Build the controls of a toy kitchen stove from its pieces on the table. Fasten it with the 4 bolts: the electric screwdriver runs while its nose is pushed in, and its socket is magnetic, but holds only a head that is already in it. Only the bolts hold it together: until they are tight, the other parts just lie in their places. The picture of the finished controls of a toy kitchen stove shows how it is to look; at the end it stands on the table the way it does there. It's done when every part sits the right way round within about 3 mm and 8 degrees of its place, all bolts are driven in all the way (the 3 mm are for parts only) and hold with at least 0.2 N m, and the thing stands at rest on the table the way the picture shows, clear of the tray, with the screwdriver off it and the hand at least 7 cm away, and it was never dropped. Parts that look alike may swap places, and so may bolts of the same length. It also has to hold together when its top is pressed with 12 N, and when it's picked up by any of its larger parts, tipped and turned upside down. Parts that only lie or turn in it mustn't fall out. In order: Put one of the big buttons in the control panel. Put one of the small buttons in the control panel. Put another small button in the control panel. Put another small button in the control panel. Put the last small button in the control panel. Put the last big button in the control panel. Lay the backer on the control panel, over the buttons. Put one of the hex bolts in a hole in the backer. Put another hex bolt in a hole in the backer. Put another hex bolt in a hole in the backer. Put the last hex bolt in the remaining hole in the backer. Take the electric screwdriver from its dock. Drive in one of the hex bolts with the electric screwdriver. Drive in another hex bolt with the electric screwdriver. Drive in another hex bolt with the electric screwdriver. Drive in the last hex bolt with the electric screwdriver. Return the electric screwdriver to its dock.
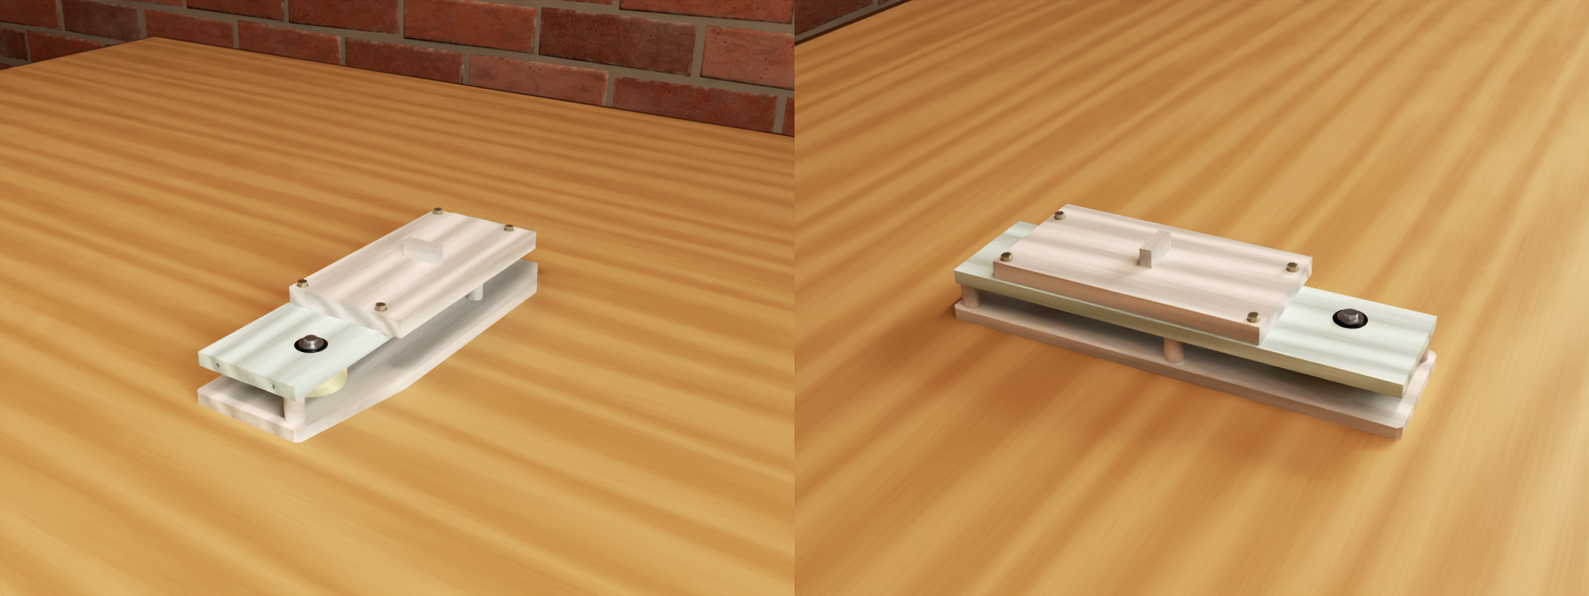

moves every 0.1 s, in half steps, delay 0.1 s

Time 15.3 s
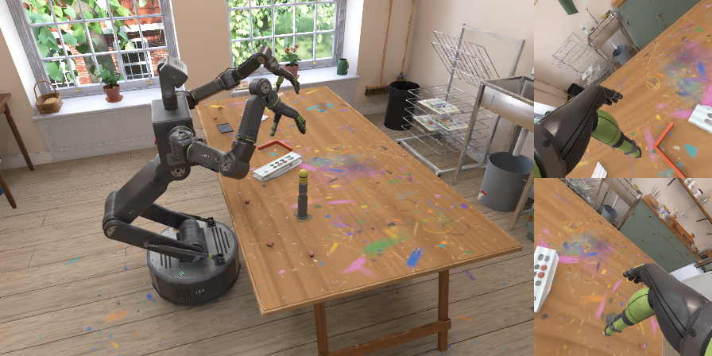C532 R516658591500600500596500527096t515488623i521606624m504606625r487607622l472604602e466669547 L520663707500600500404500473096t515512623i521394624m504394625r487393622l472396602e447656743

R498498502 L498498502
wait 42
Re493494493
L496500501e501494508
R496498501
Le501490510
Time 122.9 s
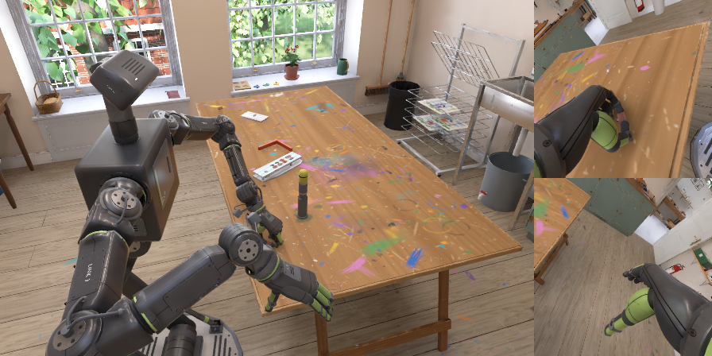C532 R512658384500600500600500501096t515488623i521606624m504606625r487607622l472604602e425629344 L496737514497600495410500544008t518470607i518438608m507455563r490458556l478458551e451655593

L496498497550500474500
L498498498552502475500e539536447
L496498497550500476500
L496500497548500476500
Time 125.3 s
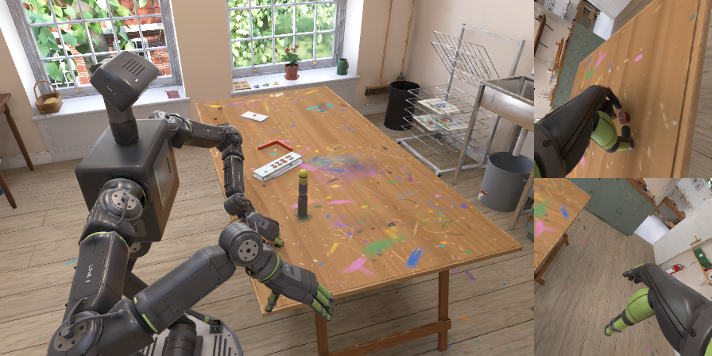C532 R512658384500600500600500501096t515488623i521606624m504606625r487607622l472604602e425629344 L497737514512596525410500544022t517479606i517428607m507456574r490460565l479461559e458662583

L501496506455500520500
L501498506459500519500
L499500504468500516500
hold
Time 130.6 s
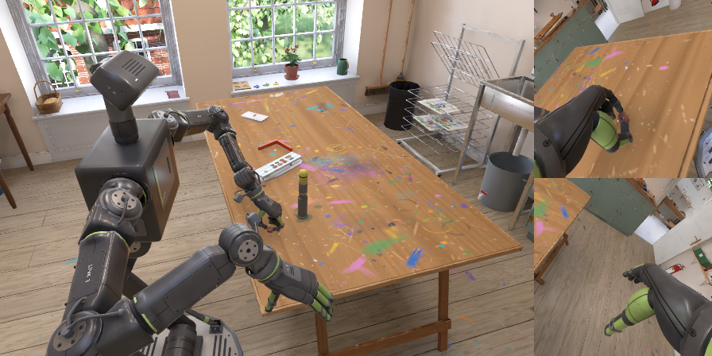C532 R512658384500600500600500501096t515488623i521606624m504606625r487607622l472604602e425629344 L497726527497600491405500532010t517471606i518436608m507456569r490459561l479460556e443646601

L500480605504472499500i501507497
L501482603504474501500m500500498r500499498
L503484603504476501500t500495497i502508496l500499499
L502484607504476499500t500494497
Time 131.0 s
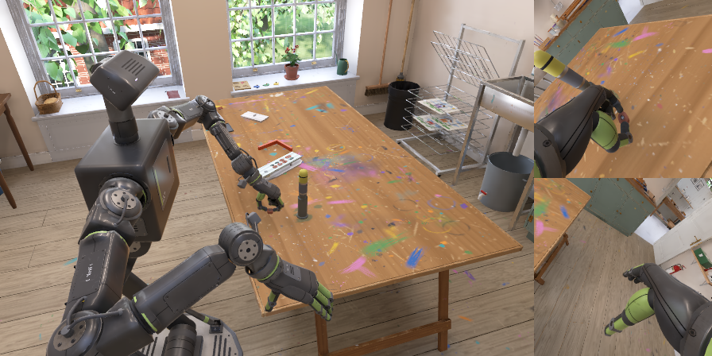C532 R512658384500600500600500501096t515488623i521606624m504606625r487607622l472604602e425629344 L497722549499600494401500512010t517471607i518436608m507456568r490458560l478460555e430638608

L500488607504474499500t500493497i502509496m500499499r500500499l501499499
L500490605506474501500m500499498r500500498l501500499
L500490605506476501500t500492496i501510495r500499498l500500499
L503490603504476501500t500491495m500500498l500500499
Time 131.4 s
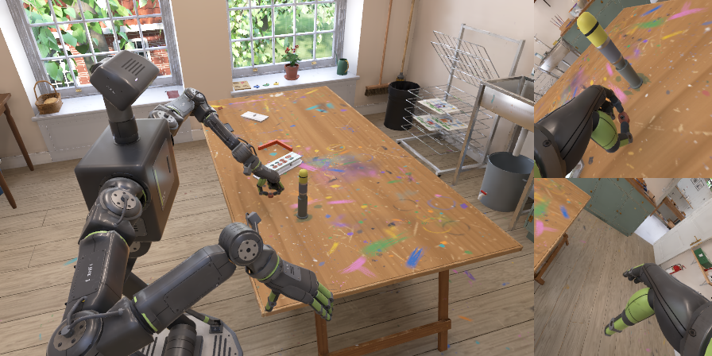C532 R512658384500600500600500501096t515488623i521606624m504606625r487607622l472604602e425629344 L498720572500600497400500493011t517471607i518436608m507455566r490458559l479459553e420632610

L503492603504476501500i501511495r500499498l500499499
L503492603504476501500t501490495i502511495l500499499
L503492603504476501500m500500499l500499499
L505494603506476501500
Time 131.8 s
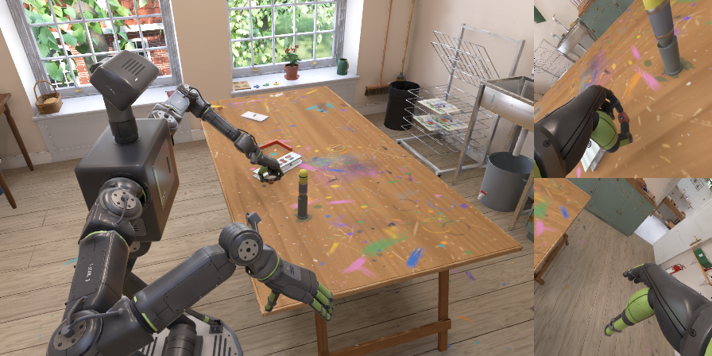C532 R512658384500600500600500501096t515488623i521606624m504606625r487607622l472604602e425629344 L499718595500600500403500475011t517471607i518436608m507455564r490457557l478458552e415628611

L504496605506474501500
L503496603504474503500
L501498603504474503500
L501502603506472503500m500499499
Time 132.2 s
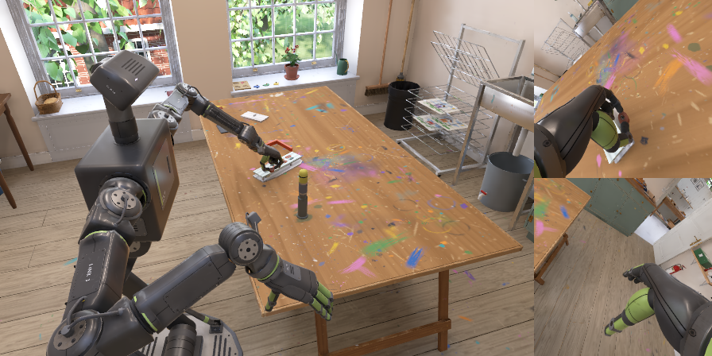C532 R512658384500600500600500501096t515488623i521606624m504606625r487607622l472604602e425629344 L500718617498600502410499457011t517471607i518436608m507455563r490457556l478458551e414627611

L501508597506472503500t500490495
L501516585504474501500
L501522567504478501500e533514494
Re500502500 L500524546504484503500
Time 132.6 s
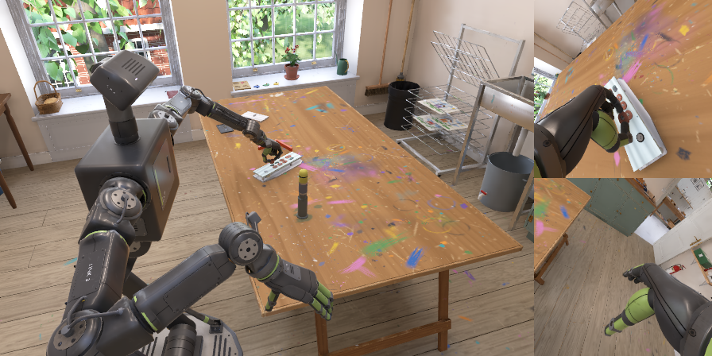C532 R512658384500600500600500501096t515488623i521606624m504606625r487607622l472604602e425629344 L500720638496600504420499440011t517471607i518436608m507454562r490457556l478458551e419631611

L501522526504492501500
L496526512502496500500
L497514506
L498508502
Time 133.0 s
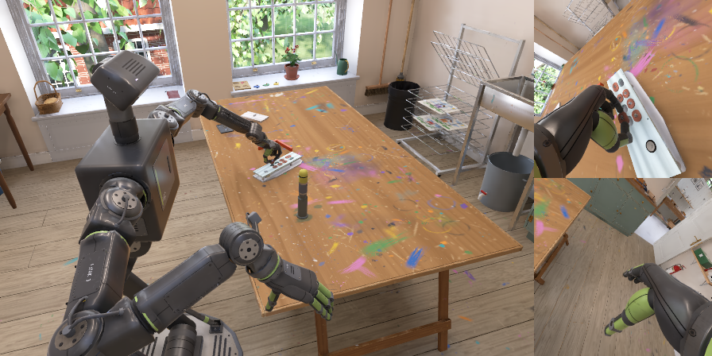C532 R512658384500600500600500501096t515488623i521606624m504606625r487607622l472604602e425629345 L501726646494600505425499434011t517471607i518436608m507454562r490457556l478458551e424634610

hold
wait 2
L498496498
hold
hold
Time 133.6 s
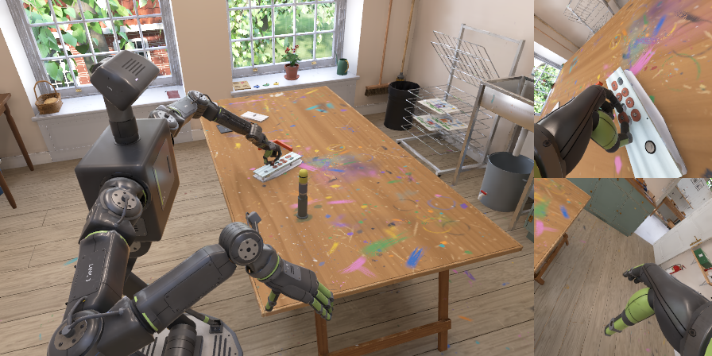C532 R512658384500600500600500501096t515488623i521606624m504606625r487607622l472604602e425629345 L500727646494600506425499434011t517471607i518436608m507454562r490457556l478458551e425635609

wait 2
L498498498498502500500
L496500497496502499500
L496500497496500499500
L496500497
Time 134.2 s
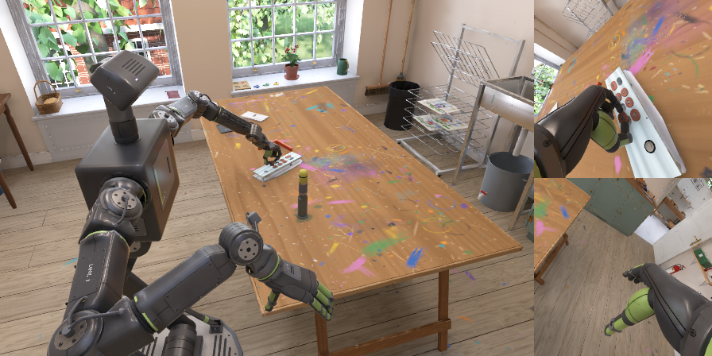C532 R512658384500600500600500501096t515488623i521606624m504606625r487607622l472604602e425629345 L500727646494600504425499434011t517471607i518436608m507454562r490457556l478458551e424635609

L498500498
L498502500
L498500500498500498500
L498498498495500495500
